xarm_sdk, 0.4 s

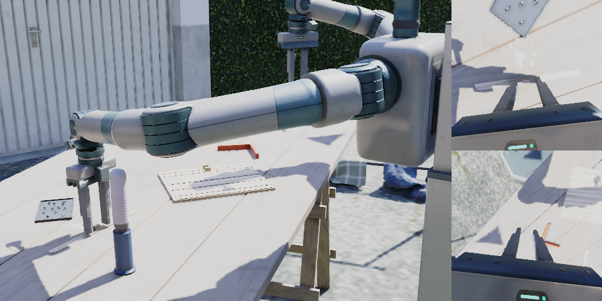R 513 -307 268, 0 0 -100, 61 79 0, 32. L 643 512 20, 0 -1 -100, 2 -100 1, 50. Base. Camera -403 1420 618, 55 -78 -29, -82 -57 -2
right.set_servo_cartesian([512.7, -306.9, 267.9, -179.9, 0.1, 142.3])
right.set_gripper_position(211)
left.set_servo_cartesian([642.6, 511.8, 20.3, 179.7, 0.2, 1.1])
left.set_gripper_position(331)
base.move(0.0, 0.0, 0.0)

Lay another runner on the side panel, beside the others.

right.set_servo_cartesian([512.3, -306.8, 268.0, -179.9, 0.0, 142.2])
left.set_servo_cartesian([646.3, 511.0, 21.1, 179.8, 0.0, 1.1])
